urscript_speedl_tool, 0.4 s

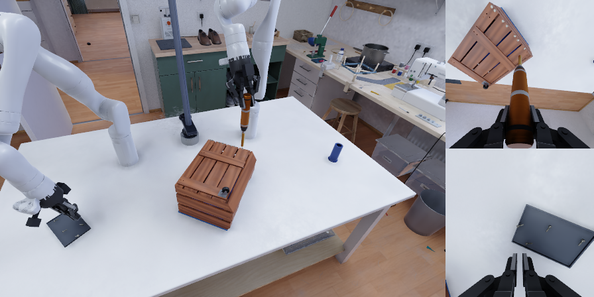R -511 721 479, 22 97 8, -94 19 29, 8. L 96 401 744, 23 88 -42, 88 1 48, 31. Camera 807, 2 64 77, 100 -3 0

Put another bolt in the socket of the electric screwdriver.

speedl(in_tool([0.063, 0.102, 0.034, -0.31, 0.34, 0.84]), a=5) # right
rq_move(228) # right
speedl(in_tool([0.019, 0.056, 0.020, 0.00, 0.00, 0.00]), a=5) # left
rq_move(252) # left
